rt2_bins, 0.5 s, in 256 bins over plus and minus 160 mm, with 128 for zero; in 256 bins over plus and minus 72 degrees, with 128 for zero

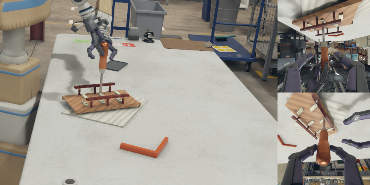R 460 -96 220, 45 6 -89, -13 99 0, 29, tips 0 -23 145, 0 22 145. L 433 -25 171, 35 -89 -31, 93 36 0, 60, tips 0 38 146, 0 -38 147. Base. Camera 1030 -1779 739, -22 91 -36, 96 27 9

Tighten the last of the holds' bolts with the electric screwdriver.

0 128 128 128 128 128 128 227 128 128 128 128 128 128 128 128 128 128 128 128 133 128 128 128 128 128 128 128 128 128
